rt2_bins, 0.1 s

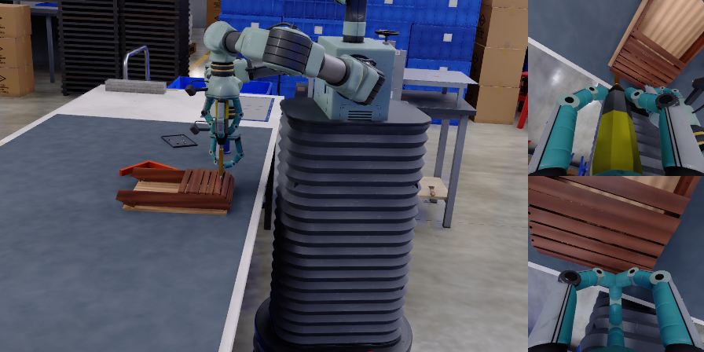R 401 94 82, 1 10 -99, -35 -93 -10, 0, tips 0 -6 132, 5 3 132, -6 3 131. L 413 225 231, -2 1 -100, 81 -59 -2, 27, tips 0 22 145, 19 -10 146, -19 -10 146. Base. Camera 476 1782 652, -11 -94 -33, -99 10 5

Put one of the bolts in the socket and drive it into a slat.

0 128 128 128 128 128 128 255 128 128 128 128 128 128 128 128 128 128 128 124 128 128 128 233 128 128 128 128 128 128 128 128 128 128 128 128
